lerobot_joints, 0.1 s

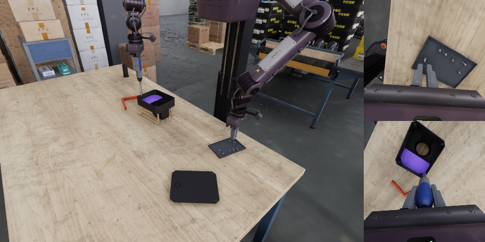R joints 100 27 -123 93 -61 7 20, 493 -138 1044, 0 -1 -100, 70 71 -1, 30. L joints 32 64 -90 92 -35 -23 27, 282 346 800, 0 0 -100, 98 20 0, 8. Torso joints 927. Base. Camera 962 785 1394, -53 -64 -55, -78 63 1
{"right_j1.pos": 100.0, "right_j2.pos": 26.6, "right_j3.pos": -123.2, "right_j4.pos": 93.1, "right_j5.pos": -61.1, "right_j6.pos": 7.1, "right_j7.pos": 20.4, "right_grip.pos": 27, "left_j1.pos": 31.7, "left_j2.pos": 64.5, "left_j3.pos": -89.8, "left_j4.pos": 91.9, "left_j5.pos": -34.8, "left_j6.pos": -23.0, "left_j7.pos": 27.0, "left_grip.pos": 7, "t1.pos": 926.6, "forward.pos": 0.0, "left.pos": 0.0, "turn_left.pos": 0.0}

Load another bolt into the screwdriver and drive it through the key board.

{"right_j1.pos": 99.2, "right_j2.pos": 25.9, "right_j3.pos": -123.4, "right_j4.pos": 91.8, "right_j5.pos": -60.7, "right_j6.pos": 7.0, "right_j7.pos": 20.0, "right_grip.pos": 0, "left_j1.pos": 31.3, "left_j2.pos": 63.7, "left_j3.pos": -89.9, "left_j4.pos": 90.6, "left_j5.pos": -34.2, "left_j6.pos": -22.6, "left_j7.pos": 26.5, "left_grip.pos": 8, "t1.pos": 926.6, "forward.pos": 0.0, "left.pos": 0.0, "turn_left.pos": 0.0}
